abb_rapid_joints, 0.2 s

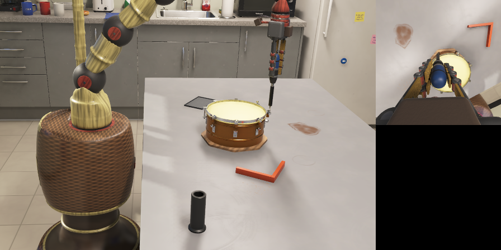R joints 11 32 4 58 0 86 24, 722 -134 286, 0 0 -100, -58 -82 0, 30. Torso joints 41. Base. Camera 264 -1623 694, 9 92 -39, 100 -8 3
MoveAbsJ [11.0,32.2,4.3,57.6,-0.3,86.0,24.4], vmax, fine, tool0;
g_MoveTo 29.9;
Set_torso [40.9];
Set_base [0.0,0.0,0.0];

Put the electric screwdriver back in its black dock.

MoveAbsJ [11.0,32.2,4.2,57.6,-0.3,86.1,24.4], vmax, fine, tool0;
g_MoveTo 0.6;
